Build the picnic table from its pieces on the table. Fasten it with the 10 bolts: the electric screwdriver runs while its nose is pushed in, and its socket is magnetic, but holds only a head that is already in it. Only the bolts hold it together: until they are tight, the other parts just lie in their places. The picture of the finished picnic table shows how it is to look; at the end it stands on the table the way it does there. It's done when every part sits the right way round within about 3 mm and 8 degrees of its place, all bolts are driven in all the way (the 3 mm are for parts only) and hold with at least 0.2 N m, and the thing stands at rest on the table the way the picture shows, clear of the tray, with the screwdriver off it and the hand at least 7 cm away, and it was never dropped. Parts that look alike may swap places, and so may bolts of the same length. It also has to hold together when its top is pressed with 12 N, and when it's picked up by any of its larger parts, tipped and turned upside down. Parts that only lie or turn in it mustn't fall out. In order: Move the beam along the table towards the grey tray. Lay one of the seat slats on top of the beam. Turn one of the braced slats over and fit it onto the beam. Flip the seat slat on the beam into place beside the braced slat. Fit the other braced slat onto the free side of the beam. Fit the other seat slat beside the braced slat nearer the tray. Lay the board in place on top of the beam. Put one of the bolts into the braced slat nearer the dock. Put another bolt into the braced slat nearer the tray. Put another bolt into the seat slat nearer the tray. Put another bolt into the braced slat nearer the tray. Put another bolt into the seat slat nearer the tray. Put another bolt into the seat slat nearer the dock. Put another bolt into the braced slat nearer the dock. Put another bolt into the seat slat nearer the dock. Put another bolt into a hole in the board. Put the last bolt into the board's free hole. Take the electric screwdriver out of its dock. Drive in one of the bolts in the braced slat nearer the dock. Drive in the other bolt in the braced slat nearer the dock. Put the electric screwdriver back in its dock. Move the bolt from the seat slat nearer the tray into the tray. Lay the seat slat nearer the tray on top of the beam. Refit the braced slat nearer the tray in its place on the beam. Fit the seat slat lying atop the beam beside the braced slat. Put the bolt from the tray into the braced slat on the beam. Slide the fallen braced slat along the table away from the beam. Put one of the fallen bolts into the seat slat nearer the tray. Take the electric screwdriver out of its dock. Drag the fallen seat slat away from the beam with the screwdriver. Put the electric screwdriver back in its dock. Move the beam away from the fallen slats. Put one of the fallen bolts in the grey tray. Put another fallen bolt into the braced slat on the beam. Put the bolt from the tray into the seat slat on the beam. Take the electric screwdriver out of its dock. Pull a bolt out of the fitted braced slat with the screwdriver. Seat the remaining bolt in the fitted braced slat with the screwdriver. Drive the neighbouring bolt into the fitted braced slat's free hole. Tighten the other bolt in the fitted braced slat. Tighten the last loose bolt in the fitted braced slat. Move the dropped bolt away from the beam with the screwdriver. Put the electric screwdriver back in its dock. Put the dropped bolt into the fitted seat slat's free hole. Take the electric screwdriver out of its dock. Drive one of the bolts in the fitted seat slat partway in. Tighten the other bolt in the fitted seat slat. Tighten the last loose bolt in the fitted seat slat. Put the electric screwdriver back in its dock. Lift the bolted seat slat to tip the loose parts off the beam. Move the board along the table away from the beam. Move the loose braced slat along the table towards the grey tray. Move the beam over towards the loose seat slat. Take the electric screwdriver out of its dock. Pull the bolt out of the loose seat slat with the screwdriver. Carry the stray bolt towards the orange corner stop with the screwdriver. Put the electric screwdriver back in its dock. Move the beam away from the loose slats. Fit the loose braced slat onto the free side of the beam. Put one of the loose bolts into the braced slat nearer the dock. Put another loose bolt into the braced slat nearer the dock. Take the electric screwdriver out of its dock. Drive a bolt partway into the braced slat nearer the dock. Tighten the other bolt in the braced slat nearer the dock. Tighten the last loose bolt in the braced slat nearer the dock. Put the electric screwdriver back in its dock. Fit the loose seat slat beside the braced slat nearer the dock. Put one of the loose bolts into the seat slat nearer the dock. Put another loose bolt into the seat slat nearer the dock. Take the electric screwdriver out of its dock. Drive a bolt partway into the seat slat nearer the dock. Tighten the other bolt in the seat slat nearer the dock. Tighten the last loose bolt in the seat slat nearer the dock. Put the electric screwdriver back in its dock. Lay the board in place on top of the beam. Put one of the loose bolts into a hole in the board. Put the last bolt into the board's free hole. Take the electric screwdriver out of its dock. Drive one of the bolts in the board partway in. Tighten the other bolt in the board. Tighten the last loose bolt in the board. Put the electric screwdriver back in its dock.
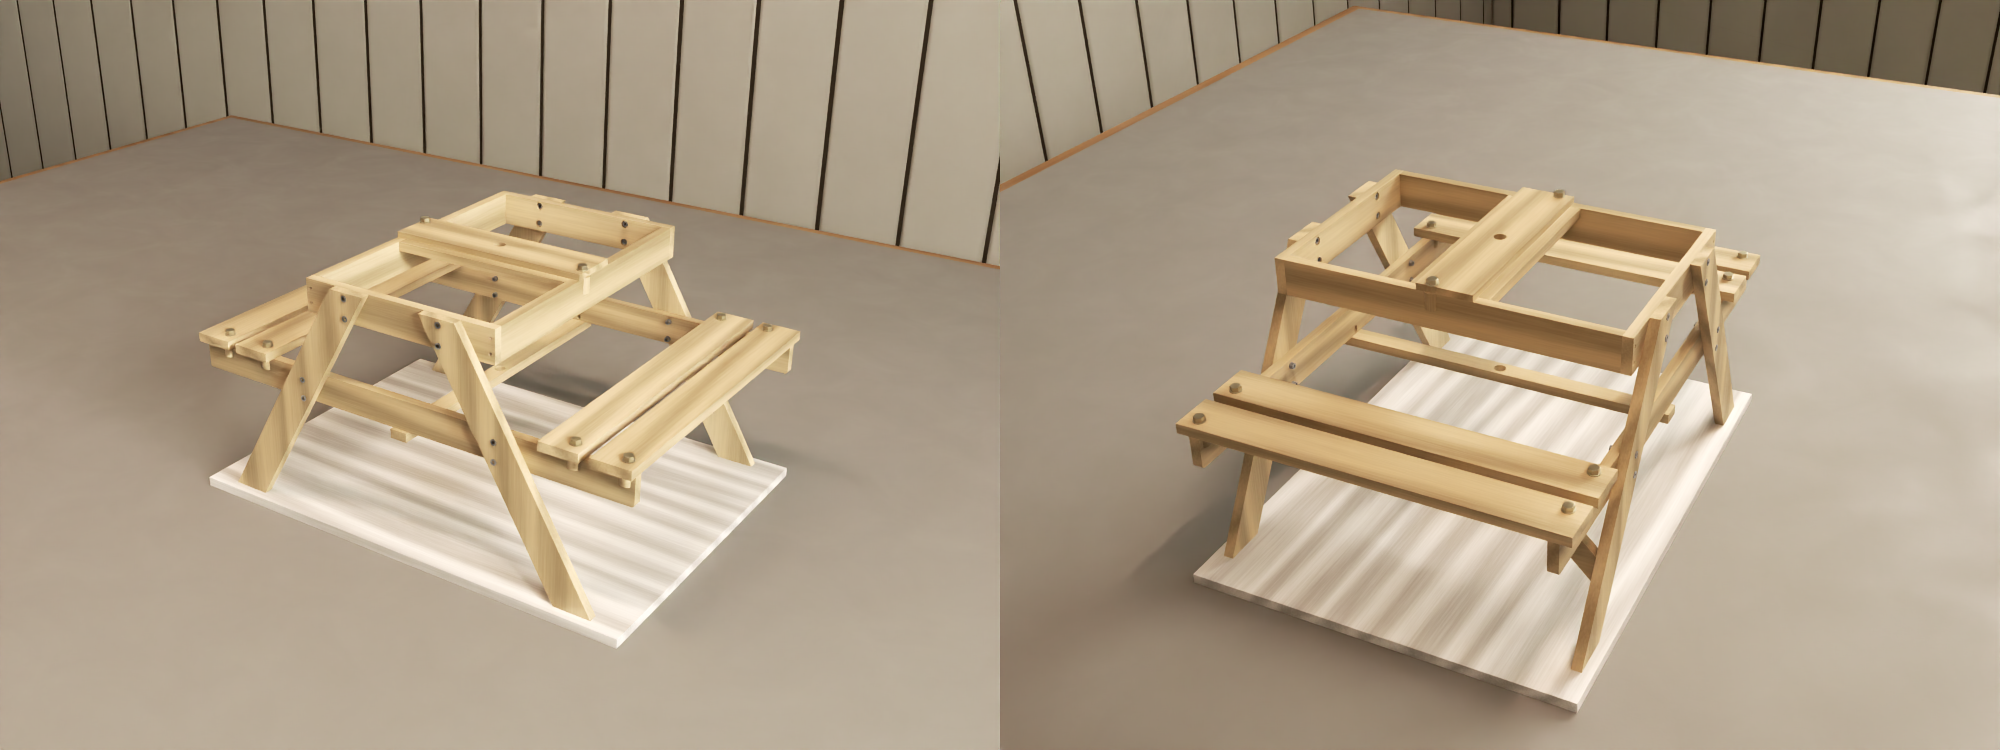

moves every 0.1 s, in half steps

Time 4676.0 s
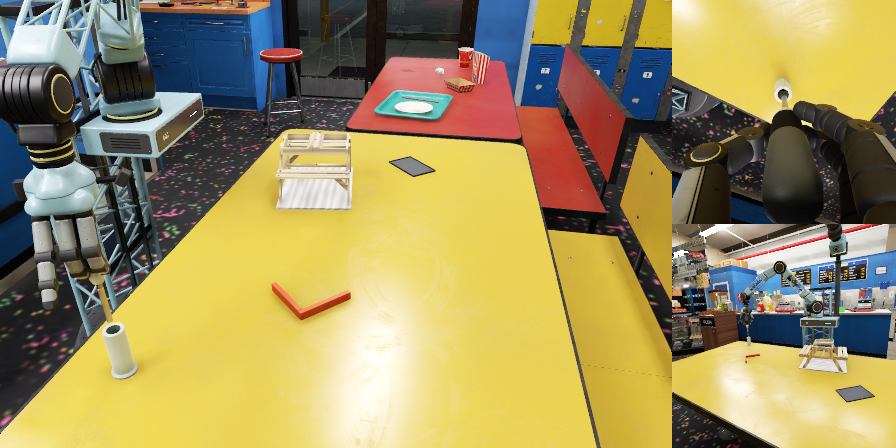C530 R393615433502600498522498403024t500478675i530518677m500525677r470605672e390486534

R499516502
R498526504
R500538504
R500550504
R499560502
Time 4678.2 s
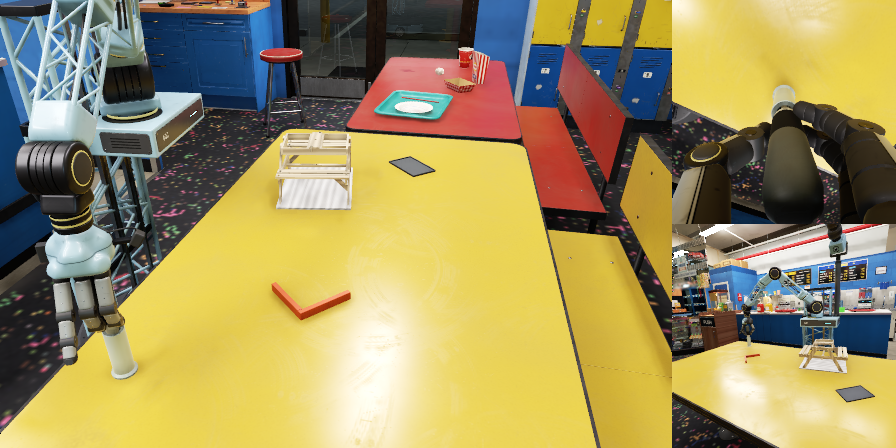C530 R393644434502600498522498402023t500478675i530518677m500525677r470605672e393498522

R499502502
R500504500
R498504499
R500496500
R497494501
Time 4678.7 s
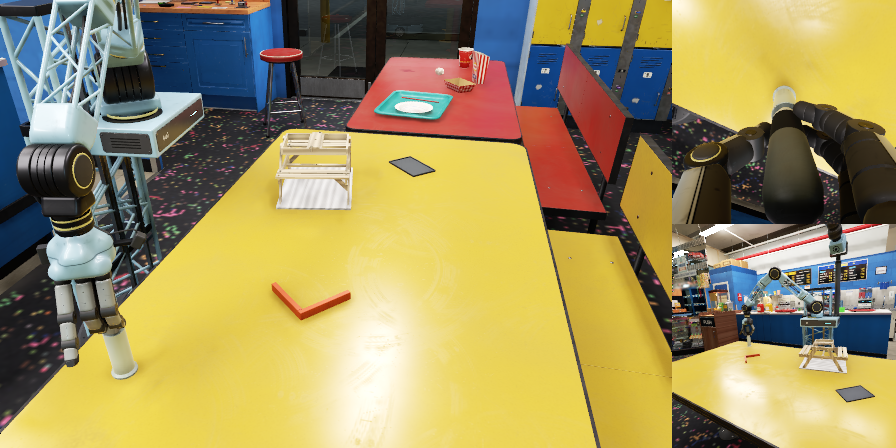C530 R393645434502600498522498403023t500478675i530518677m500525677r470605672e393498522

hold
hold
hold
R500496500
Rt500522491m500480493
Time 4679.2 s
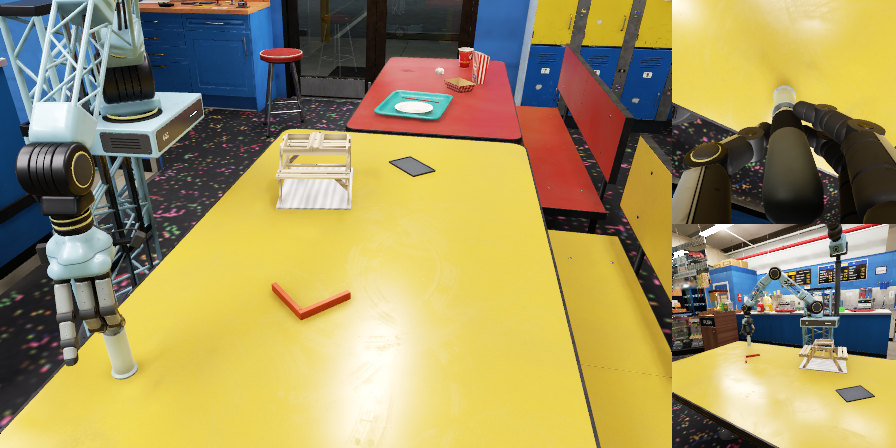C530 R393644434502600498522498403023t500478675i530518677m500525677r470605672e393498522

R500500500t500511496i500491497m500490497r500501499
Rt500499500i500499500m500499500r500501500
Ri500501500m500501500r500501500
R497498501
Rt500500499i500501500m500501500
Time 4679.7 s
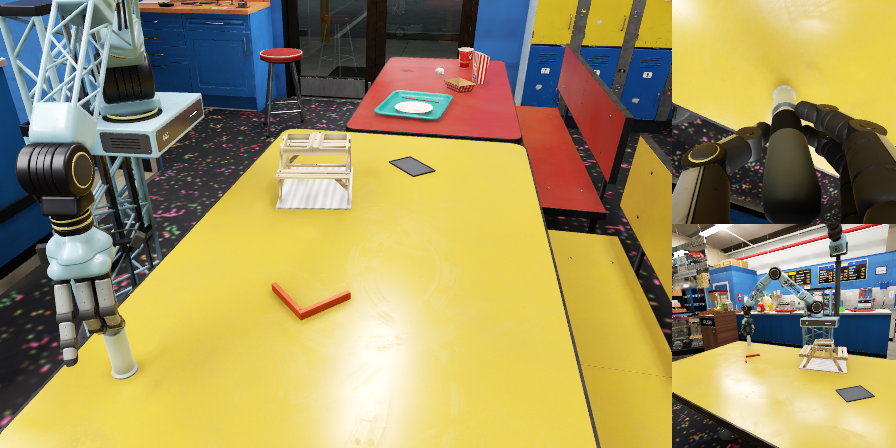C530 R393644434502600498522498403028t500475676i530521678m500527678r470606672e393498522

Ri500501499m500501499
Rt500495500i500506500m500505500r500503498
Rt500489500i500513500m500510500r500511492
Rt500486500i500518500m500512500
Rt500488500i500513500m500510500r500516488
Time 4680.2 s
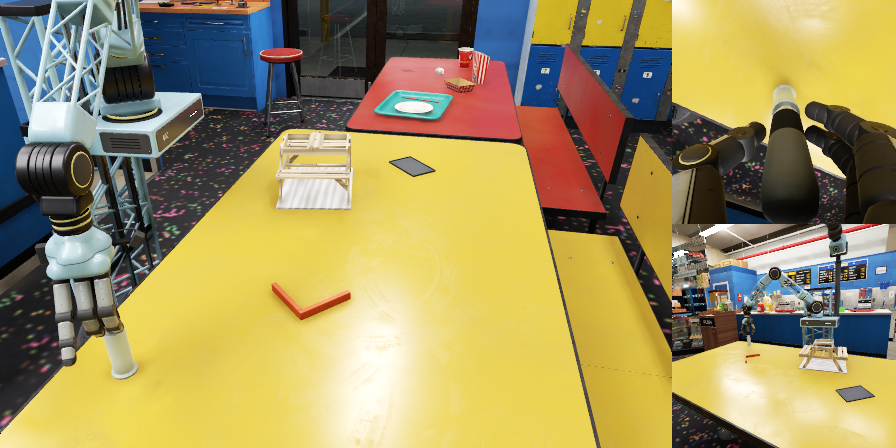C530 R392644434502600498522498402045t500467675i530532678m500535678r470610669e393498522

Rm500505500
Rm500501500
R500496500m500499500
R502490501r500504496
R501476503
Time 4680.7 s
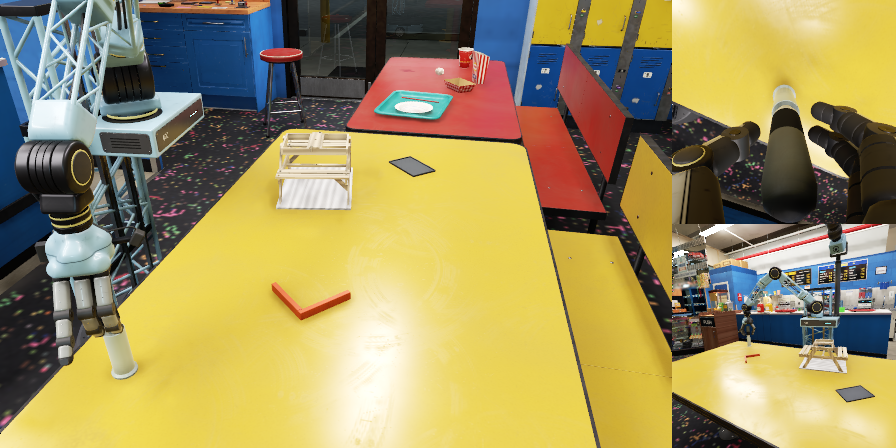C530 R393643434502600498522498403056t500460675i530539678m500539678r470621660e393498522

R501460503r500504496
R499442502
R498428499
R498414499
R497406501
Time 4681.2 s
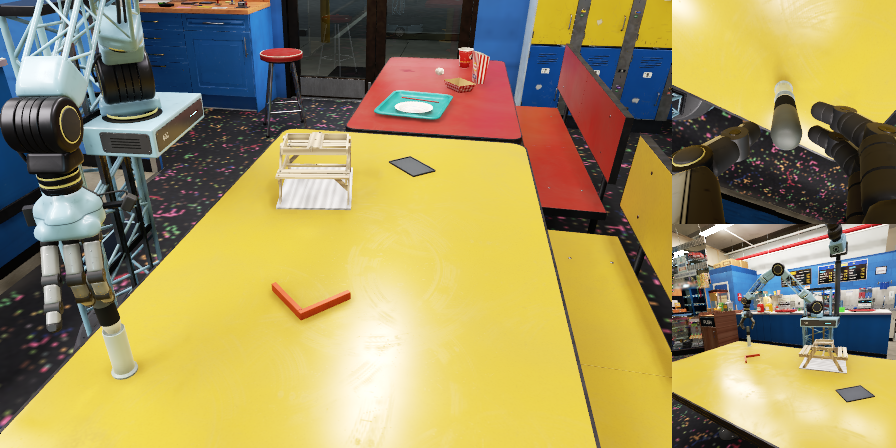C530 R392624434502600498522497403056t500460675i530539678m500539678r470621660e391490529

R499408502
R500418500
R503438499
R503460499
R500480500
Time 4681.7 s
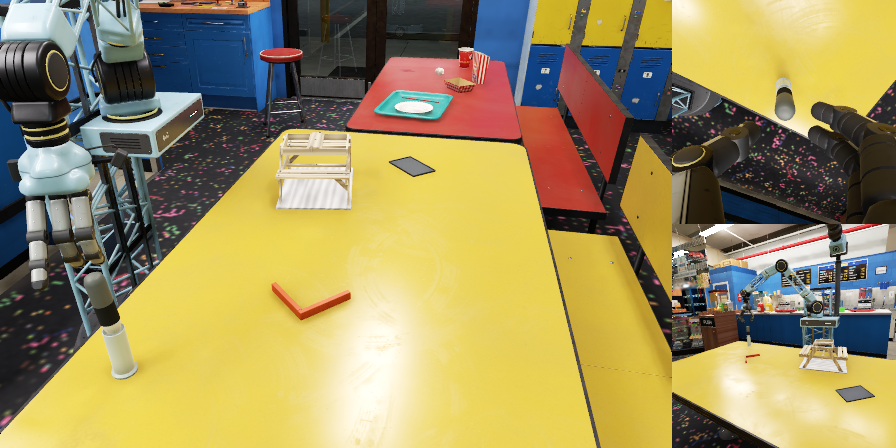C530 R393608434502600498522498403056t500460675i530539678m500539678r470621660e389483537

hold
hold
R500500500
hold
hold
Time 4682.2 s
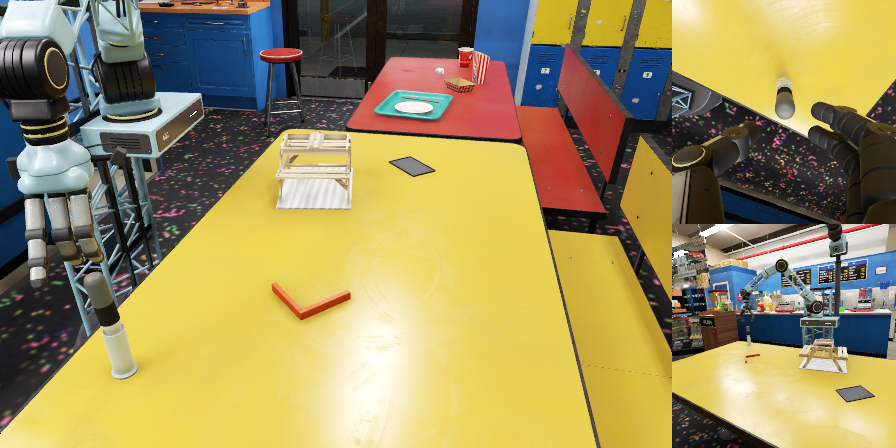C530 R393607434502600498522498403056t500460675i530539678m500539678r470621660e389483537

hold
hold
hold
hold
hold
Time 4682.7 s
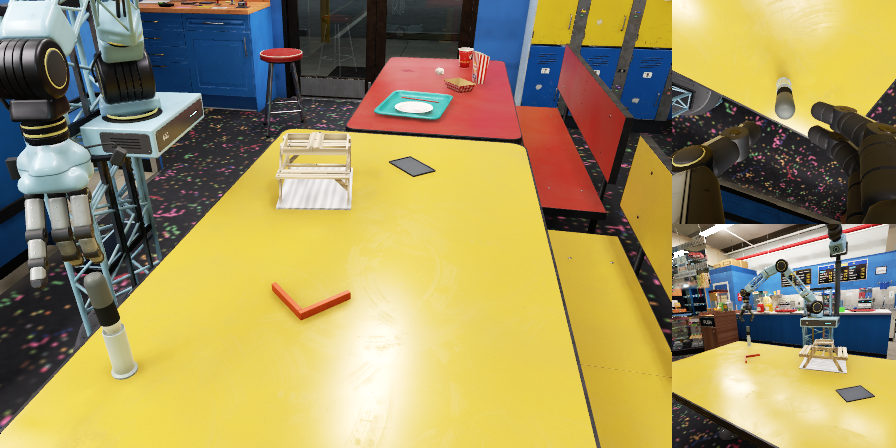C530 R393607434502600498522498403056t500460675i530539678m500539678r470621660e389483537

done
